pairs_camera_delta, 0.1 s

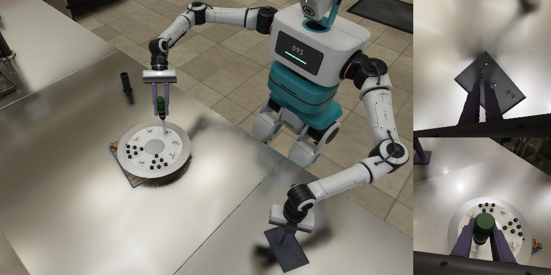R -180 -99 1185, 3 100 8, -100 4 -5, 30. L 259 351 1021, -3 70 71, 97 19 -15, 10. Base. Camera 1025, 1 -65 -76

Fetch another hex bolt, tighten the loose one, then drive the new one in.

R: position x=+0 y=-1 z=-1 grip=-30 | L: position x=+0 y=+0 z=+0 rotation rx=+0.0 ry=+0.0 rz=+0.1 grip=+1 | base forward=+0 left=+0 turn_left=+0.0
